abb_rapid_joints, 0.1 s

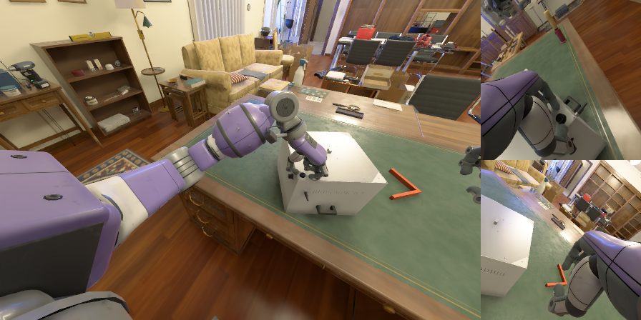R joints 69 37 -15 120 40 -98 22, 545 -216 312, 20 0 -98, 96 18 20, 15, tips 17 26 107, 17 68 108, 7 43 74, -10 40 66. L joints 75 26 -37 94 73 -88 -34, 518 54 189, 0 0 -100, -18 98 0, 15, tips 17 -25 107, 17 -68 108, 6 -44 74, -10 -40 66. Torso joints 430. Base. Head 32 44. Camera 156 44 556, 61 39 -69, 54 -84 0
T_ROB_R: MoveAbsJ [69.2,37.4,-14.9,120.1,40.3,-97.6,22.1], vmax, fine, tool0;
T_ROB_R: g_MoveTo 14.8;
T_ROB_R: Set_thumb [17.3,26.0,106.6];
T_ROB_R: Set_index [17.2,68.2,107.6];
T_ROB_R: Set_middle [6.5,43.2,74.2];
T_ROB_R: Set_ring [-9.9,40.1,66.2];
T_ROB_L: MoveAbsJ [75.5,25.6,-36.9,93.6,73.4,-88.2,-34.3], vmax, fine, tool0;
T_ROB_L: g_MoveTo 15.4;
T_ROB_L: Set_thumb [16.9,-25.5,106.7];
T_ROB_L: Set_index [17.1,-68.2,107.7];
T_ROB_L: Set_middle [6.3,-43.5,73.8];
T_ROB_L: Set_ring [-9.8,-40.0,65.9];
Set_torso [430.1];
Set_base [0.0,0.0,0.0];
Set_head [32.5,44.0];

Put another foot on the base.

T_ROB_R: g_MoveTo 14.9;
T_ROB_R: Set_thumb [16.9,25.4,106.9];
T_ROB_R: Set_index [16.8,67.6,107.6];
T_ROB_R: Set_middle [6.5,43.2,74.3];
T_ROB_R: Set_ring [-9.9,40.1,66.3];
T_ROB_L: MoveAbsJ [76.2,25.6,-36.7,93.7,73.7,-88.9,-33.8], vmax, fine, tool0;
T_ROB_L: g_MoveTo 15.3;
T_ROB_L: Set_thumb [16.9,-25.6,106.6];
T_ROB_L: Set_index [17.0,-68.2,107.7];
T_ROB_L: Set_middle [6.3,-43.6,73.7];
T_ROB_L: Set_ring [-9.8,-40.0,66.0];
Set_base [0.2,0.1,0.0];
